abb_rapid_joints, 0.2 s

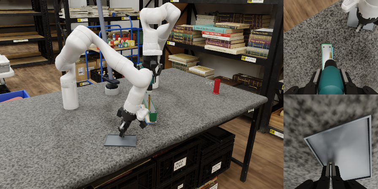R joints -7 65 -42 70 41 80 -7, 557 -257 30, -28 -18 -94, 53 -85 0, 2. L joints 24 49 -46 52 33 89 -30, 514 -60 255, 0 0 -100, -47 -88 0, 36. Camera 1412 -773 628, -75 55 -37, 59 81 1
T_ROB_R: MoveAbsJ [-6.7,64.6,-42.0,70.5,41.2,80.1,-6.6], vmax, fine, tool0;
T_ROB_R: g_MoveTo 2.0;
T_ROB_L: MoveAbsJ [23.6,49.3,-46.1,51.9,33.0,89.3,-30.2], vmax, fine, tool0;
T_ROB_L: g_MoveTo 36.4;

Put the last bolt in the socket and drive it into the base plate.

T_ROB_R: MoveAbsJ [-6.7,64.8,-41.9,70.6,41.3,80.0,-6.6], vmax, fine, tool0;
T_ROB_R: g_MoveTo 1.0;
T_ROB_L: MoveAbsJ [23.5,49.3,-46.1,52.2,33.0,89.0,-30.2], vmax, fine, tool0;
T_ROB_L: g_MoveTo 27.0;
